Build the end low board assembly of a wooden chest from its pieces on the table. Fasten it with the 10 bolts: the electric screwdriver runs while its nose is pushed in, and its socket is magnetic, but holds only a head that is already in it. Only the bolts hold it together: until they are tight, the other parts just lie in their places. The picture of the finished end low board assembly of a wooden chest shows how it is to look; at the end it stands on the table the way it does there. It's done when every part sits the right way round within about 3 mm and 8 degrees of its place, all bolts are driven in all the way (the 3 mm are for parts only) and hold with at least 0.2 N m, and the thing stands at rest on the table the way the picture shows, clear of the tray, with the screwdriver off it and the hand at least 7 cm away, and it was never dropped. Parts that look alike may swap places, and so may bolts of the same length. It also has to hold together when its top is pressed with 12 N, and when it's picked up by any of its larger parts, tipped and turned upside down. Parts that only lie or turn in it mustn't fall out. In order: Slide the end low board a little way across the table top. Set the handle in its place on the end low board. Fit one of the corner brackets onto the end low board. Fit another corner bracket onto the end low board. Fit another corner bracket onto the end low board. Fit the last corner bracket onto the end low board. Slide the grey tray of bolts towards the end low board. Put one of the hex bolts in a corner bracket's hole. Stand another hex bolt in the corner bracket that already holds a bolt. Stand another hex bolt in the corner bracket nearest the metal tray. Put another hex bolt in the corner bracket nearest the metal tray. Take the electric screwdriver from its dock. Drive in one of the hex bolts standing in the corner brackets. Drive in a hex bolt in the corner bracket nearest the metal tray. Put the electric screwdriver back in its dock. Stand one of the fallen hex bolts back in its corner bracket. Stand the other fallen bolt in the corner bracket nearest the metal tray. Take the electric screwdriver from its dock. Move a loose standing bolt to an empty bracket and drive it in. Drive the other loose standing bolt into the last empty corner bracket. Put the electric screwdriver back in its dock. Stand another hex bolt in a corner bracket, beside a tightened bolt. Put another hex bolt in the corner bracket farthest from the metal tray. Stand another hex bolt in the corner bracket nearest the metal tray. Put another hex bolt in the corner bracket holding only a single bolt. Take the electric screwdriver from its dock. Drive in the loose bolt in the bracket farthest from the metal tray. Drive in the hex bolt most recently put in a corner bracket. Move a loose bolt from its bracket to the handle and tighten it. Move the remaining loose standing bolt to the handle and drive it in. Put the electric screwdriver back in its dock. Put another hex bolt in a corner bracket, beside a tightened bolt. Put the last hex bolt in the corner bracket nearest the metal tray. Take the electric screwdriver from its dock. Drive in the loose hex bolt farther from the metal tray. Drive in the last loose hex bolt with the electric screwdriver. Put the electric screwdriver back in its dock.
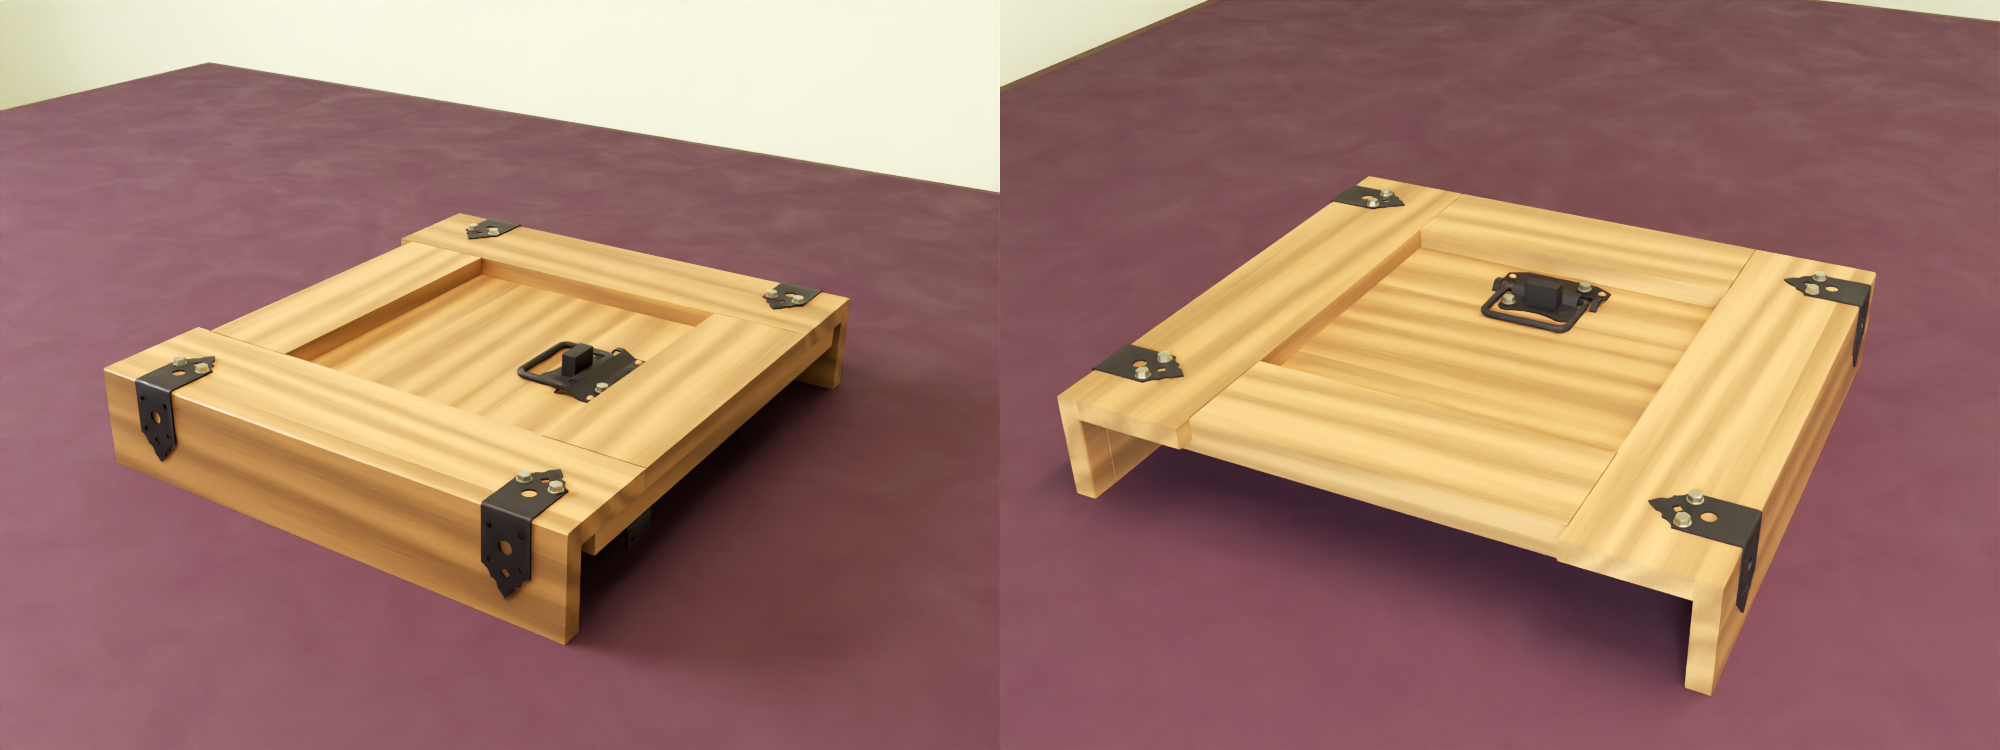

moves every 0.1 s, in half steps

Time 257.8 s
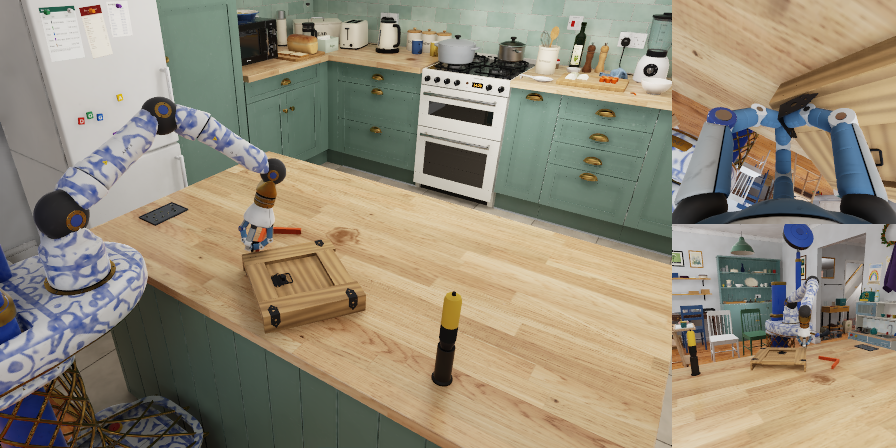C530 R438702559467594488575518436000t500491632i507504633m493503632e389595558

R501516499
R502514496
R501510499e498508507
hold
R500500500
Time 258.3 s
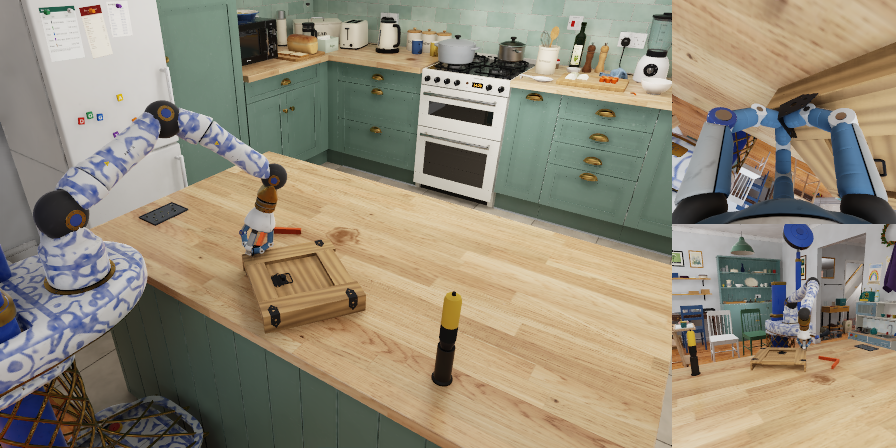C530 R439705559467594489575519436000t500491632i507504633m493503632e389598559

hold
hold
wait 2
R499500496
hold
R499502499
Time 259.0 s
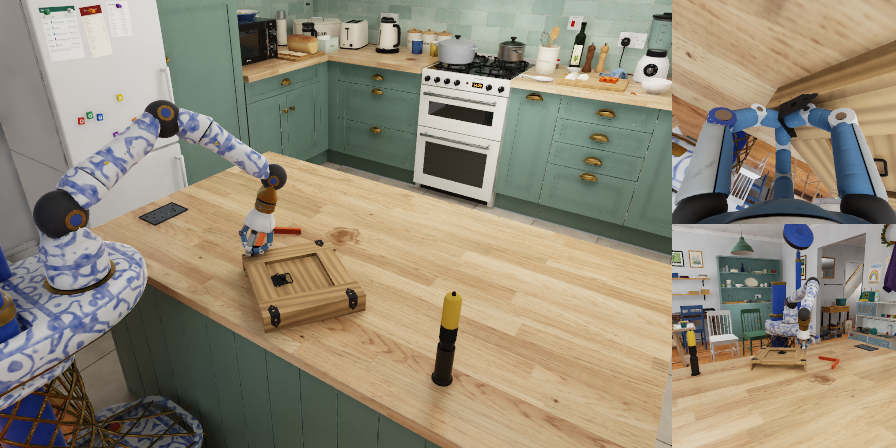C530 R438705559467594489575519436000t500491632i507504633m493503632e389597559

R500500500
hold
hold
hold
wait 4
R499498499502500496500t500503498i494497496m504499497
